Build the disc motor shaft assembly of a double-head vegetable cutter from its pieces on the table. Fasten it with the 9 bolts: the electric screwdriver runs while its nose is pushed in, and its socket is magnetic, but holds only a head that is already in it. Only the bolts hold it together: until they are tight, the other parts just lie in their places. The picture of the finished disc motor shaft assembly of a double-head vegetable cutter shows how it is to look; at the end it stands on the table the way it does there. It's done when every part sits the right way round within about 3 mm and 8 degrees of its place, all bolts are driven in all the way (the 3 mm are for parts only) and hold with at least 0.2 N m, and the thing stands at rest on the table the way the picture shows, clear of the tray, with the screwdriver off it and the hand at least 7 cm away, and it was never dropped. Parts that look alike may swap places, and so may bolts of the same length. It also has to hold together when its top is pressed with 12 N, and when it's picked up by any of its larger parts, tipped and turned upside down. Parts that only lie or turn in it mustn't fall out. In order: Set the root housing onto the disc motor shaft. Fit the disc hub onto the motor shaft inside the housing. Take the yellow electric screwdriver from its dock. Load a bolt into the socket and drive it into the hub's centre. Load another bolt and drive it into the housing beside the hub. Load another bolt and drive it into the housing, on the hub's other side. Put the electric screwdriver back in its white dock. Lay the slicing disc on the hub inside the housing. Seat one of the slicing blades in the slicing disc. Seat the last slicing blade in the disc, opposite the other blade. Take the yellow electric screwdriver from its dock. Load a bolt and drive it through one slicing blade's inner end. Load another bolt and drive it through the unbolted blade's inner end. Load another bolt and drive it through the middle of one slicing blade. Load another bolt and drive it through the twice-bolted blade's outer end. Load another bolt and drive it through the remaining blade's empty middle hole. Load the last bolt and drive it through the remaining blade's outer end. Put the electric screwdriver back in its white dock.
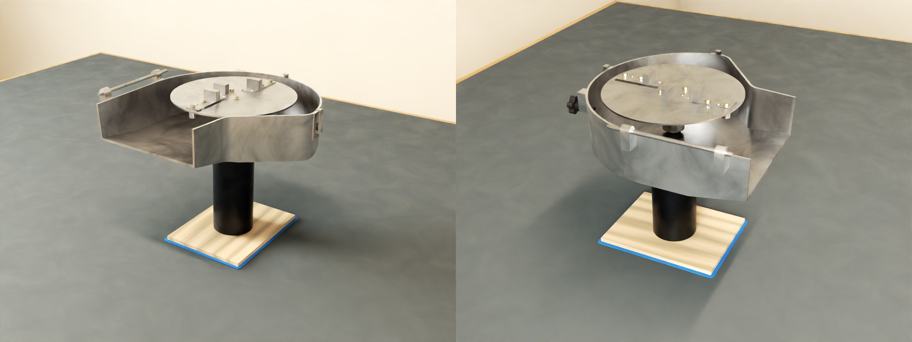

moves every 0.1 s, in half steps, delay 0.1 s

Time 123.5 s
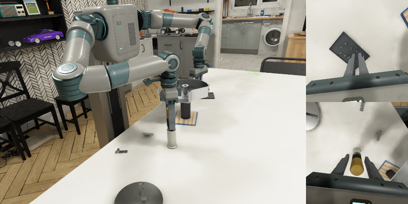C524 R513613438500600501494499600044e432547411 L569633564500600501425500434011e589528638

R500498503500500500464
hold
hold
hold
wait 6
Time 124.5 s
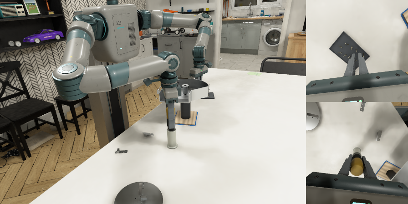C524 R513613438500600500494500600036e432547411 L569633564500600501425500433011e589529638

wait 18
L500504500500502500504
L503516498498506501500
L505524496498506501497
L505524496
L502520499499502498500
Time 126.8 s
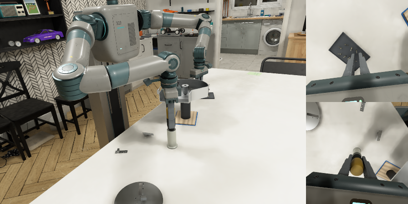C524 R513613438500600500494500600036e432547411 L569635564499600500424500435012e589530638

L500514500
L498510501
L498506501
L498504501
